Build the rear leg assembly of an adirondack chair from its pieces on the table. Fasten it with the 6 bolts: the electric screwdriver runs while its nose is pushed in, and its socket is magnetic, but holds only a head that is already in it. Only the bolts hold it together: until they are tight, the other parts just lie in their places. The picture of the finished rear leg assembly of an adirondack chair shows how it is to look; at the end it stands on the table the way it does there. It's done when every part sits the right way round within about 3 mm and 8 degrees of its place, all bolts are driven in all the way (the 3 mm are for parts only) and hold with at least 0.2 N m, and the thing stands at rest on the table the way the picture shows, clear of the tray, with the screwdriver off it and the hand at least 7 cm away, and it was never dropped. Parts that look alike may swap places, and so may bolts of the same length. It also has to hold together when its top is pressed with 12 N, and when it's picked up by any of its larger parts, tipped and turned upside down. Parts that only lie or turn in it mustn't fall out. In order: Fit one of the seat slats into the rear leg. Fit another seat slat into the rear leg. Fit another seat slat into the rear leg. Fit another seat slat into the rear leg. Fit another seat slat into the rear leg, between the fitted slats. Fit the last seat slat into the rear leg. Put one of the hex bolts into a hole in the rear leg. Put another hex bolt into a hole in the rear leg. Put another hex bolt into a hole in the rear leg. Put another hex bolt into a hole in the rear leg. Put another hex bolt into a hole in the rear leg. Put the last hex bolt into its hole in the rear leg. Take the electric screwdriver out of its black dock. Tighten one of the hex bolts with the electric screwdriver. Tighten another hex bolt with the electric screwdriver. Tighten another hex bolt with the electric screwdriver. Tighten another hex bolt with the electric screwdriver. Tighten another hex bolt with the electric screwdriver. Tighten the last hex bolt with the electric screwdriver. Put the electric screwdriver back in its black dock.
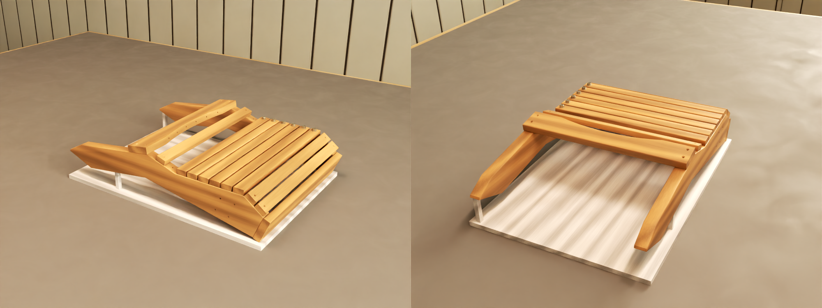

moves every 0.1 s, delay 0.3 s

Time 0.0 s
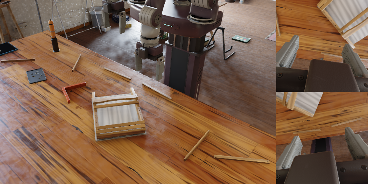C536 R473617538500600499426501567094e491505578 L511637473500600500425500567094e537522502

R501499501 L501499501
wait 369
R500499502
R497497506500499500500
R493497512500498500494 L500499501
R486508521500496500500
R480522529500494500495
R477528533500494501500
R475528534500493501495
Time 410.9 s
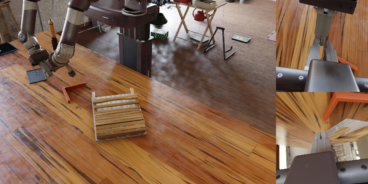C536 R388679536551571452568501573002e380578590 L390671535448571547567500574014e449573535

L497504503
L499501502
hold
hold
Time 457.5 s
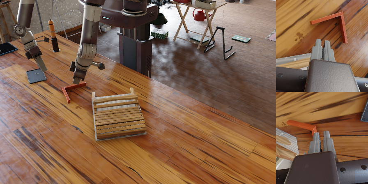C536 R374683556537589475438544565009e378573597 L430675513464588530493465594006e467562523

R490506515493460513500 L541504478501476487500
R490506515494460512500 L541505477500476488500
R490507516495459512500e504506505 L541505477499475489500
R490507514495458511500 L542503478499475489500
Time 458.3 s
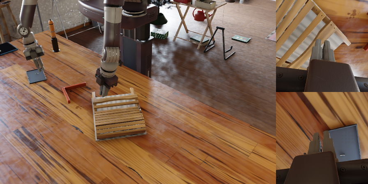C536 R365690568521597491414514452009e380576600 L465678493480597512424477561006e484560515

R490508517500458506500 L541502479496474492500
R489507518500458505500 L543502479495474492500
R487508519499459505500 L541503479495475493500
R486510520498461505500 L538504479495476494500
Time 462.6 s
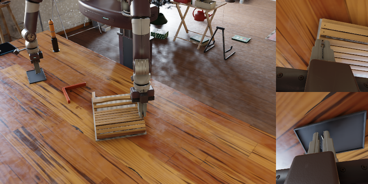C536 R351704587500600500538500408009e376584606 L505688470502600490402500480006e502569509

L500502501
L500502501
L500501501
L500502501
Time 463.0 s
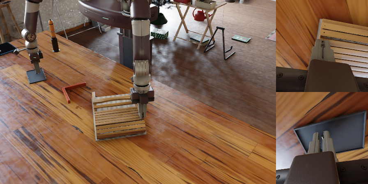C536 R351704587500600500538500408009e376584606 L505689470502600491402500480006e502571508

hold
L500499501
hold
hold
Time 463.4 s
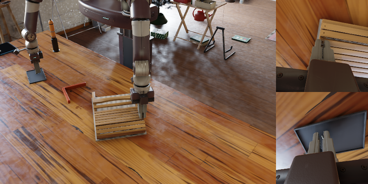C536 R351704587500600500538500408009e376584606 L505689470502600490402500480006e502571508

hold
hold
hold
hold
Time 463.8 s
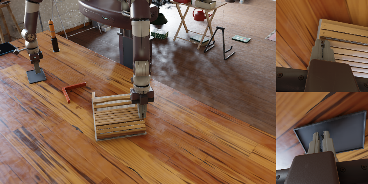C536 R351704587500600500538500408009e376584606 L505689470502600490402500480006e502571508

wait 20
R500500501
R501503501500501500500
R502505500
R501506500
R500505500
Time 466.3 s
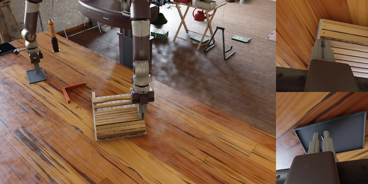C536 R352704587500600500538500407009e376584606 L505689470502600490402500480006e502571508

hold
hold
R500500501500501500491 L501499501500500500514
L501499501500500500507
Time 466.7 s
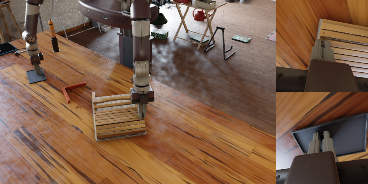C536 R352706587500600500537500407009e376586606 L505689470502600490402500480006e502571508

hold
hold
hold
hold
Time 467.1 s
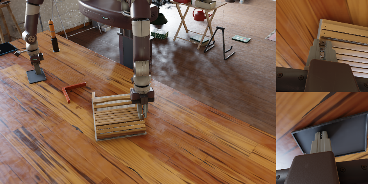C536 R352706587500600500537500407002e376587606 L506689470502600491402500480013e502571508

hold
hold
hold
hold
hold
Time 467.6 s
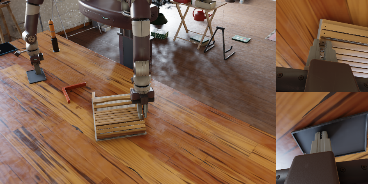C536 R352706587500600500537500407002e376587606 L506689470502600491402500480013e502571508

hold
hold
hold
hold
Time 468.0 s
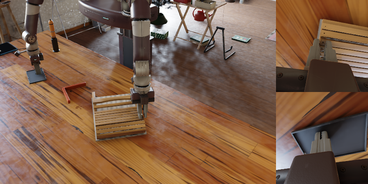C536 R352706587500600500537500407002e376587606 L506689470502600491402500480013e502571508

hold
hold
R502494500500502500500 L498495502
R504486497501505499500 L495490503500502501500
R508482491502514497500 L487487507502508502500
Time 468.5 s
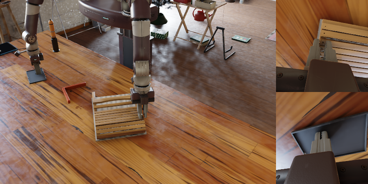C536 R352706587500600500537500407002e376587606 L506689470502600491402500480013e502571508

R513482483504525496500 L476489514504515502500
R517485479504534495500 L468491518505521503500
R516488480503539495500 L464492520505524505500
R514490482501541494500 L461492522505525506500
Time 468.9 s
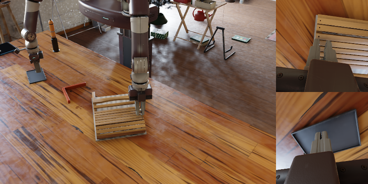C536 R355700582503600503516502401002e378581603 L500685473499600493400499492013e499566509

R513491483500542494500 L459492523505526507500
R511492485500543494500 L459493524504526508500
R510492486500543494500 L460494524503526508500
R510491486501543493500 L460493523503526509500
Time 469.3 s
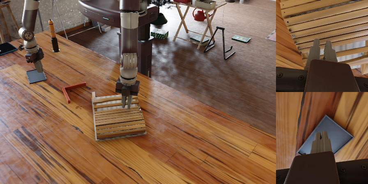C536 R362696574513599501458506409002e380579599 L483682481491600502404491528013e491563511

R510490486501543492500 L460492525503526510500
R510491487502542491500 L460492524502525510500
R510491487503541489500 L461492522501525511500
R510491486505541488500 L461492522501525511500
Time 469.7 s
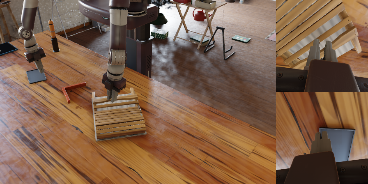C536 R366692567520598492413514452002e380576598 L466680491482598512424479561013e483561514

R510491486506541488500 L460490522500525512500
R511491486506540487500 L460490522499524513500
R512491486507540486500 L460491523499524513500
R511491486509540485500 L460491523498524514500
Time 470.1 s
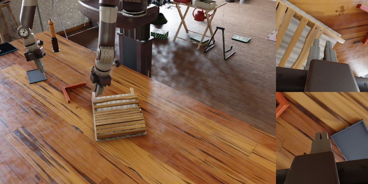C536 R370688561528595483405530511002e379575597 L449677500474594521455469584013e475560518

R510492486510539484500 L459491523498524514500
R510492486510538484500 L460491522498523515500
R510491486510537483500 L461491522497522516500
R511490487511537482500 L461491523496522516500
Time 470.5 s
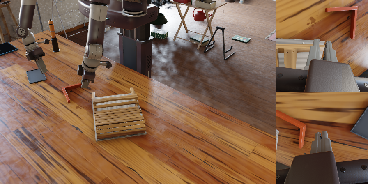C536 R375685555536590476437542565002e379574595 L432673510465589529493466594013e467561523

R510489486511537482500 L461489524496522516500
R510490486511536481500 L461490524496521517500
R510490485511535480500 L462491523495520518504
R510490484511534480500 L462492524494520517500
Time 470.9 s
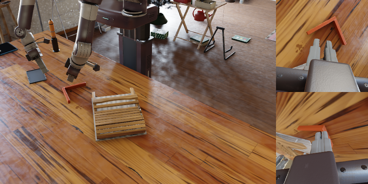C536 R379681548544584468493538592002e378573593 L415670519458582538531474592013e460563528

R510490485511532480500 L463492523494518517497
R510493486509528482500 L468497520496514514500
R511498487507522484500 L475505517497509509500
R511502488505515489500 L483509512498504505500
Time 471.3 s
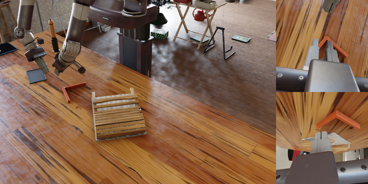C536 R383677542549576458548516586002e378573592 L399666529451575545560492580014e454566533

R509506492 L491508508500501503500
R507506496 L496505504
R504503499500500500500
hold
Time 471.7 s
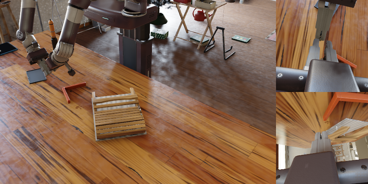C536 R387678536551572452568500573002e379576590 L391669534449572547567499574014e449572535

L501499501
hold
hold
hold
hold
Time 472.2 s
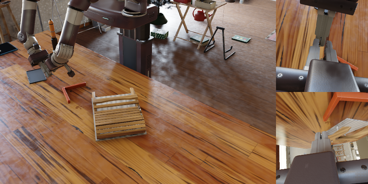C536 R388679536551572453568500573002e379577589 L391670535448571547567500574014e449572535

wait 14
L500500501
L498503502
L496506503
L496506503
L497505503
L498504504
L498503503
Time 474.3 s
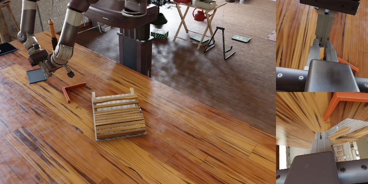C536 R388679536551572453568500573002e379577589 L389672535448571547567499574014e448575535

hold
hold
L500500501499500500486
hold
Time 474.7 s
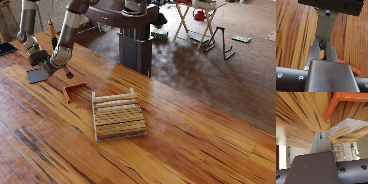C536 R388679536551572453568500573002e379577589 L388674536448571547567499574014e447576536

hold
hold
hold
hold
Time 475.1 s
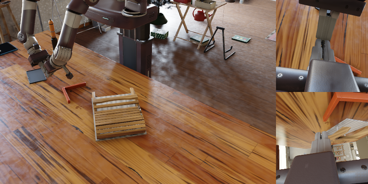C536 R388679536551572453568500574002e379577589 L388674536448571547567500574006e447576536

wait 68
R500498500499501500515
R500498500499501500508
R501498500500500500500
R502499502
R501498502 L501499500
R497493507501500500500 L505495496500499499500
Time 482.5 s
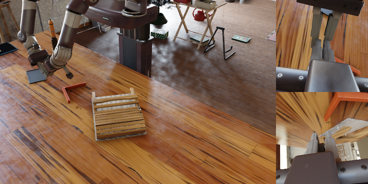C536 R387679536551571452568501573009e379577590 L388674536448571547567500574006e447576536

R492487515503500501500 L512491492501498498500
R489491530512499505500 L524492486503493493500
R488500545523498509500 L536497480505486487500
R485507553526498514500 L543500476506481483500
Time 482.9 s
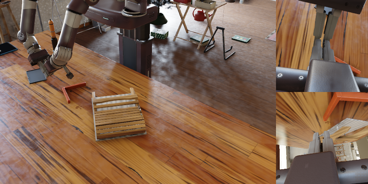C536 R386677538551572453568500573009e378574591 L389673535448572547566499575006e449574535

R482509556525497518500 L545502474506479482500
R482510558523496520500 L546504474506477481500
R481509559522495521500 L547505474505476481500
R483508556516496520500 L547505474505476482500
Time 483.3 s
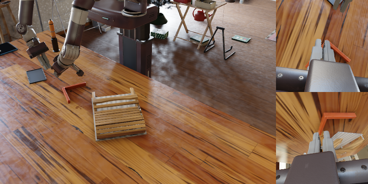C536 R379678560536591482568487572009e378563593 L407672525453579541543480588006e456568530

R485507550509497518500 L548505473504475482500
R489509540501498515500 L549505472504474483500
R493511528495499511500 L547504472503474484500
R497511516495500507500e498508510 L548504473502474484500
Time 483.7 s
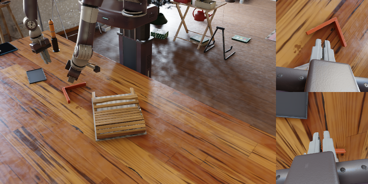C536 R372682581513599504568488573009e379558594 L424674515460586533507467594006e465563524

R499508505 L548504474501473484500e519494486
R499504500 L547504473501473486500
R499501500 L546504472500472487500
L546506473499471487500
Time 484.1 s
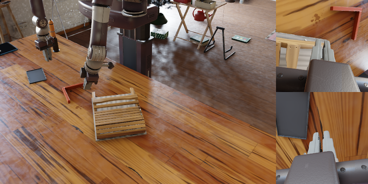C536 R370687591499600499568501573009e377560598 L445676503470592523464466587006e475561519

L546504472499471487500
L546504473498471489500
L546504474497471490500
L546503474496471490500
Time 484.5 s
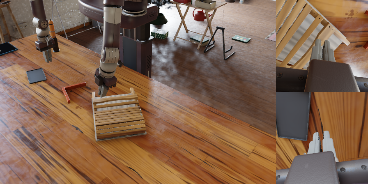C536 R369687590499600499568501573009e378561598 L464678491479597513427476564006e484561514

L547503474495471490500
L548503474495471492500
L548504475494471493500
L541504477494474494500
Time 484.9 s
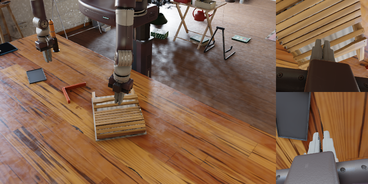C536 R369687590499600499568501573009e378561598 L484680480489599503405489528006e493562511

L532504480494479495500
L521506487496486497500
L510508494498493498500
L504506498
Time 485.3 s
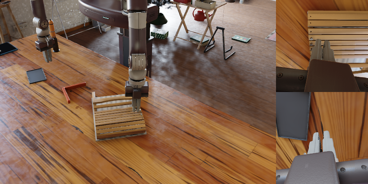C536 R369687590499600499568501573009e378561598 L502682469499600494401498489006e501566509

hold
hold
hold
hold
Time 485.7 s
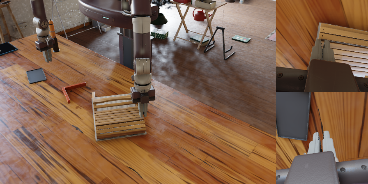C536 R369687590499600500568501573009e378561598 L506685466502600492402500480006e502569508

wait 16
L499501501
L499503500
L499503500
L500503500
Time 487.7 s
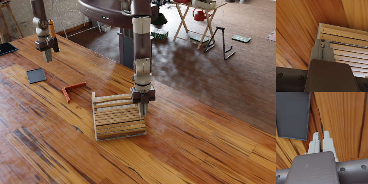C536 R369687590499600500568501573009e378561598 L506686466502600491402500480006e502569508

hold
L501500500
L500499501
hold
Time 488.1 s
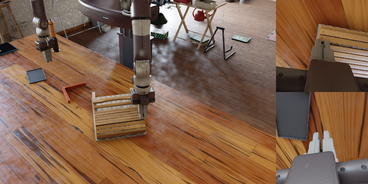C536 R369687590499600500568501573009e378561598 L506687466502600492402500480006e502571508

hold
hold
hold
hold
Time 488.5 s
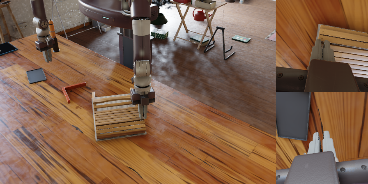C536 R369687590499600500568501573009e378561598 L506687466502600491402500480006e502571508

hold
hold
hold
hold
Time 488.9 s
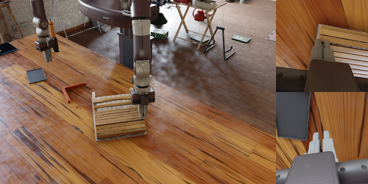C536 R369687590499600500568501573009e378561598 L506687466502600491402500480006e502571508

hold
hold
hold
hold
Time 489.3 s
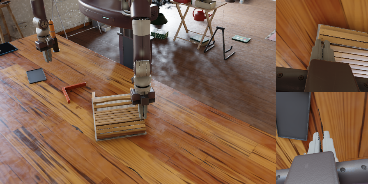C536 R369687590499600500568501573009e378561598 L506687466502600491402500480006e502571508

hold
hold
hold
hold
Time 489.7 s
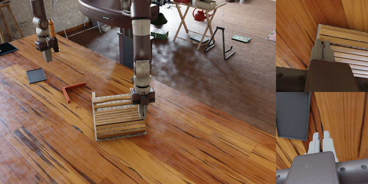C536 R369687590499600500568501573009e378561598 L506687466502600491402500480006e502571508

hold
L501499501
hold
L501499500
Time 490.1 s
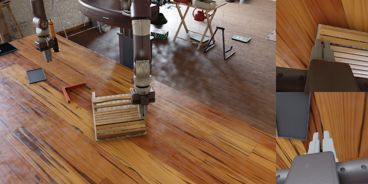C536 R369687590499600500568501573009e378561598 L506687466502600491402500480006e502571508

L501499500
L501500501
L501501501498500499500
L501502502496500498500
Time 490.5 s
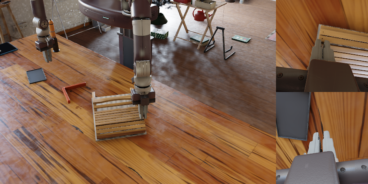C536 R369687590499600500568501573009e378561598 L506687466502600492402500480006e502571508

L500502502495500498500
L500502502496500499500
L500502502
L500502502
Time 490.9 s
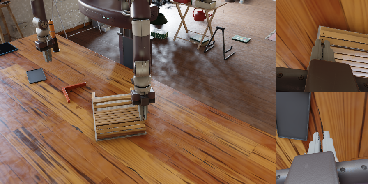C536 R369687590499600500568501573009e378561599 L506688466504599487402501480006e502571508

L501502501
L501502501
L500499501
hold
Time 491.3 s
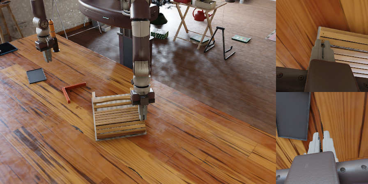C536 R369687590499600500568501573009e378561598 L506689466504599485402501480006e502571508

hold
hold
hold
hold
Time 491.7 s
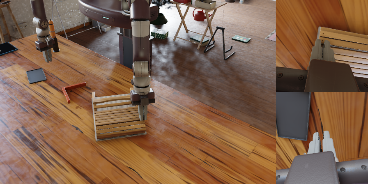C536 R369687590499600500568501573009e378561598 L506689466504599485402501480006e501571508

hold
hold
hold
hold
hold
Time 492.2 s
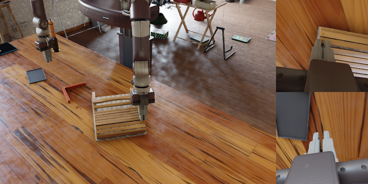C536 R369687590499600500568501573009e378561598 L506689466504599485402501480006e501571508

hold
hold
hold
hold
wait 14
